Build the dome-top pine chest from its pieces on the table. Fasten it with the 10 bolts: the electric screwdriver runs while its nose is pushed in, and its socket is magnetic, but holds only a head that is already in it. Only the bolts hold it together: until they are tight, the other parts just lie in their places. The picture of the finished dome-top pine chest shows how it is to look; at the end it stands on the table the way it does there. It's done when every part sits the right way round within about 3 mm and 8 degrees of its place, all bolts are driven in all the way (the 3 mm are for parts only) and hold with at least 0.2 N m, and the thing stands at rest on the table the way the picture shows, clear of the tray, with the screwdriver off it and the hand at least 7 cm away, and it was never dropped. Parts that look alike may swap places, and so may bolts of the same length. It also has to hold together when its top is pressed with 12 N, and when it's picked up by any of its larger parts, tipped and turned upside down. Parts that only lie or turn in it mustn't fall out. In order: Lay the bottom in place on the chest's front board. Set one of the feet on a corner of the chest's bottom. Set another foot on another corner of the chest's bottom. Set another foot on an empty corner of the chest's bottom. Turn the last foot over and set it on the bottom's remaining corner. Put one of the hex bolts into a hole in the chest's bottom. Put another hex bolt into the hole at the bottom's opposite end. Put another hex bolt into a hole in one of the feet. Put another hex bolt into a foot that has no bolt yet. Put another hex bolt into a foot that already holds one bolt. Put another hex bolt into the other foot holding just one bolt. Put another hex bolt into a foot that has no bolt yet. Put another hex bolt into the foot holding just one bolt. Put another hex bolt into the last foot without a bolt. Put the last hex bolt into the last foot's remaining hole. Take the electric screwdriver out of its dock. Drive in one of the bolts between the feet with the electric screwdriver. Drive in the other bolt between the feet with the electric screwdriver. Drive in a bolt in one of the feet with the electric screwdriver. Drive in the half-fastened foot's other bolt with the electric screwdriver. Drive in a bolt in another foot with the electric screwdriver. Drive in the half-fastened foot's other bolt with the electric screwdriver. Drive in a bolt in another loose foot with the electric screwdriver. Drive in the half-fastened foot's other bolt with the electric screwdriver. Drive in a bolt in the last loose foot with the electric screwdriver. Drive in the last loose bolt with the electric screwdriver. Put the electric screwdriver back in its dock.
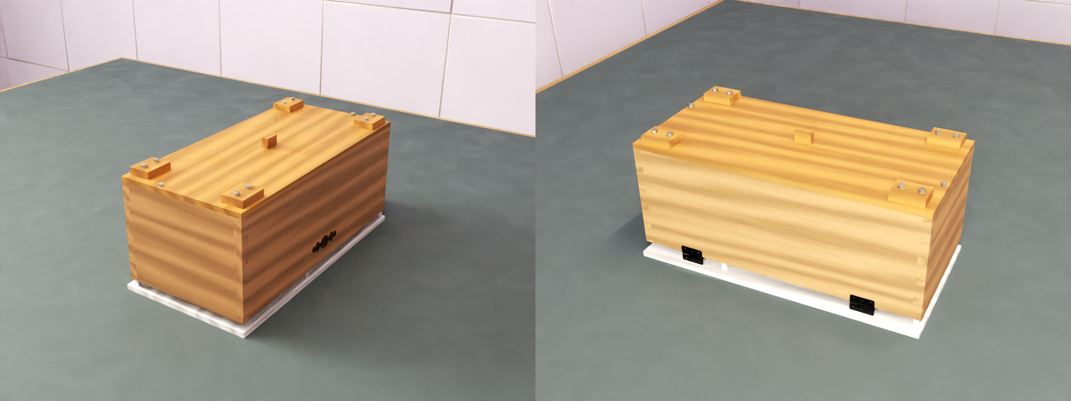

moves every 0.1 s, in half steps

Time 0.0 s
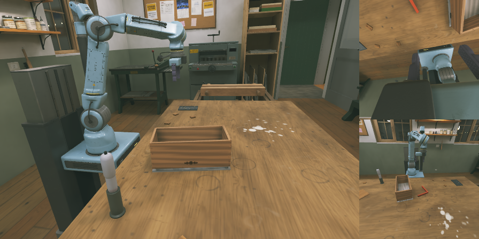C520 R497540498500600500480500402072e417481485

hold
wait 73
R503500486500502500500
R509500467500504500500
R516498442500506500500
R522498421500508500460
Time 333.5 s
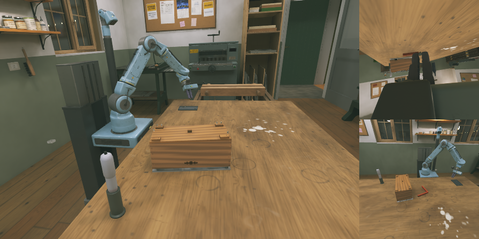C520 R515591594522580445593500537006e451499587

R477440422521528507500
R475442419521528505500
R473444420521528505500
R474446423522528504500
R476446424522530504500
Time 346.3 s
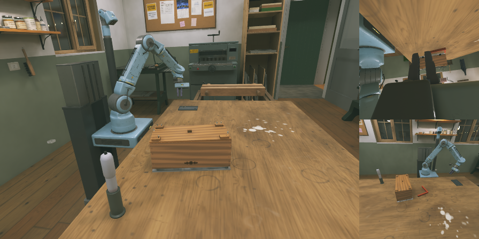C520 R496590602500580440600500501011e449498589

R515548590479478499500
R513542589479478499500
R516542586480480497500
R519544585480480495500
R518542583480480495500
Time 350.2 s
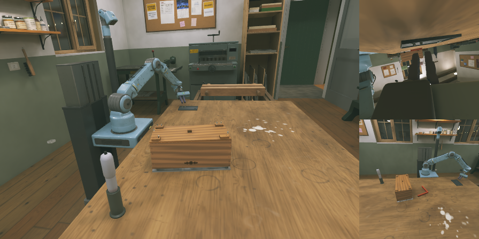C520 R503611639524559423595500530011e451534625

R504508482500502500500
R508516471500506500500
R512522466500506500500
R511522470500504500500
R507516481500502500500
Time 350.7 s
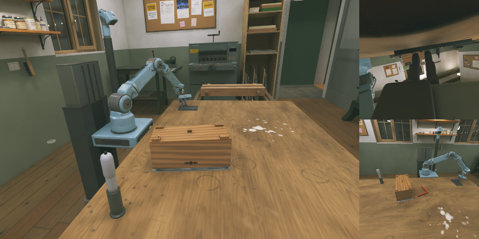C520 R505616632521559422597500526011e454534623

R503510492
R503508499
R502506501
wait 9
R500502500
R499500502
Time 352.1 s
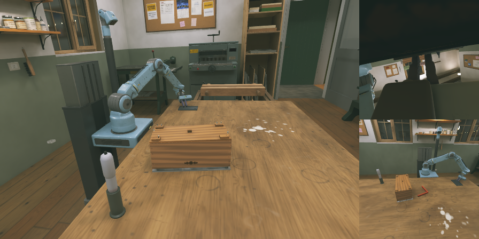C520 R505617631521559422597500526011e455535623

hold
R499500504
hold
R499502502
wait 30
R500502500500500500495
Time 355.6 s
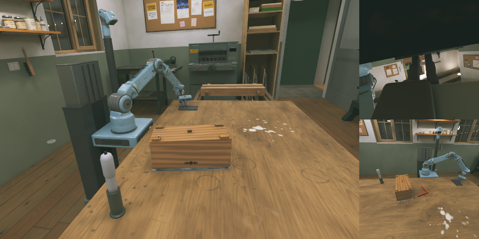C520 R505617632521559422597500526011e455535623

R500502500500500500495
R500502500500500500495
hold
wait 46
R499496497
R498478493502502501500
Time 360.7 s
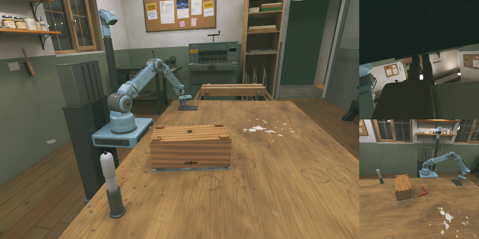C520 R505617632521559422597500526006e455535623

R495458479506510502500
R486448450512522502500
R481446428518532502500
R482444419522534504500
R484446418523536502500
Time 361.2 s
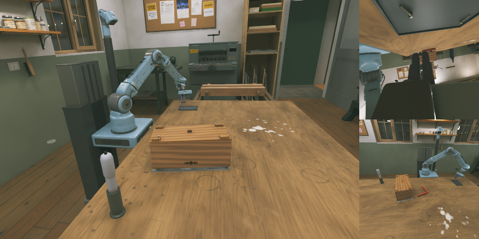C520 R502603618504569428600500505006e456517609

R480448419522538499500
R479450421522538499500
R481446421522536497500
R485444423521536495500
R485446423520536492500
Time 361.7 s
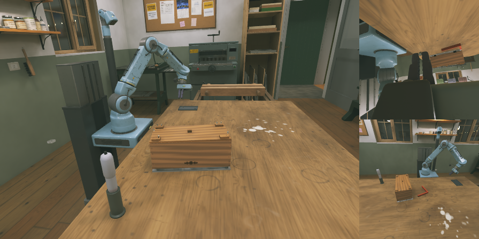C520 R497590598485581444597500474006e452498585

R484448418520538492500
R484448418520538492500
R485448421519536490500
R487446423517534489500
R489446418517536487500
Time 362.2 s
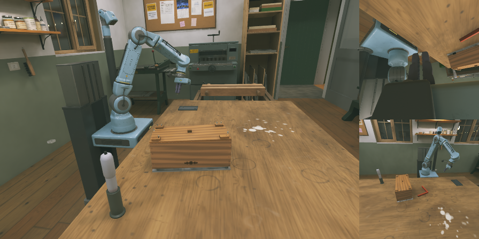C520 R493574574477592469580500440006e439486564

R486454412515536486500
R483466409514532486500
R483476403511530487500
R485488399509528486500
R486500402509526486500
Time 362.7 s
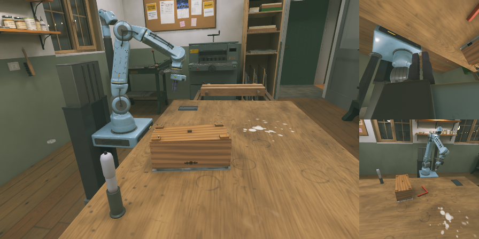C520 R489566551482597487560500420006e424480550

R486504402508526488500
R486502400507526487500
R486498400505526485500
R485500397505526485500
R485500397505526485500
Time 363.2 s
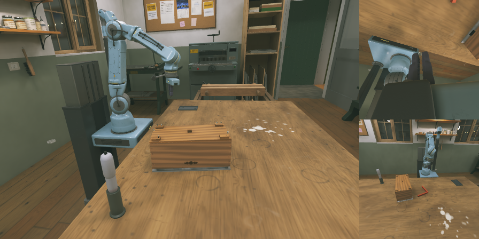C520 R485566520494600498536500407006e418479544

R485498397503526484500
R485494399503526484500
R485496399503526486500
R484498401501526485500
R484498401500526483500
